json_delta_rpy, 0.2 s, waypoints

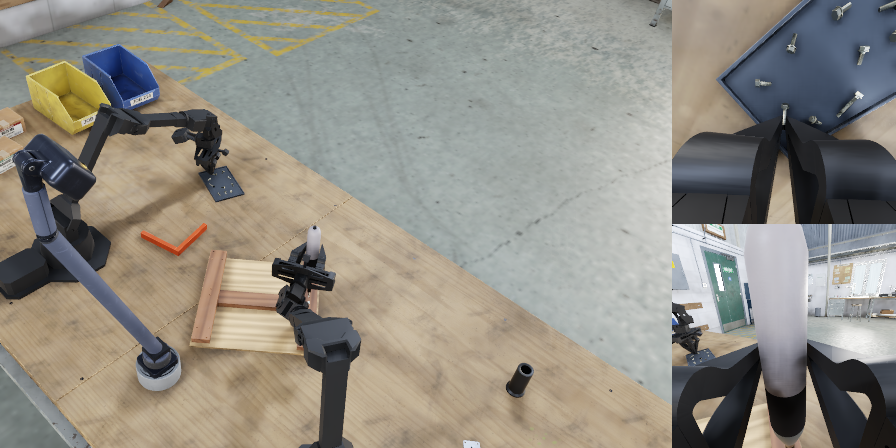R 410 -97 211, 89 45 0, 45 -89 1, 32. L 563 477 15, 0 0 -100, -86 -52 0, 2. Camera -453 -778 1339, 59 43 -69, 66 -74 10

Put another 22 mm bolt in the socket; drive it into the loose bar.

{"right": {"position": {"x": 0.1, "y": -0.6, "z": -1.8}, "rotation": {"roll": 0.1, "pitch": 0.1, "yaw": -0.1}, "grip": 0.34}, "left": {"position": {"x": -0.2, "y": 0.0, "z": 0.0}, "rotation": {"roll": 0.0, "pitch": 0.1, "yaw": -0.1}, "grip": 0.00}}
